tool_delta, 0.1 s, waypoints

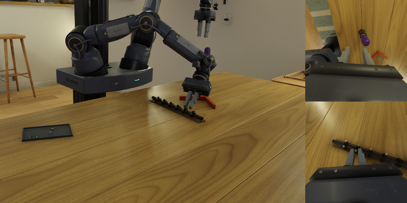R 162 362 1121, -38 64 -66, -87 -2 48, 11. L 267 115 1566, -1 100 0, 59 1 -81, 38. Base. Camera 397, 1 30 95, 100 -5 0

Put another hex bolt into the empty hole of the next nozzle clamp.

R509503491500500500500 L500500500500500500500 B500501500
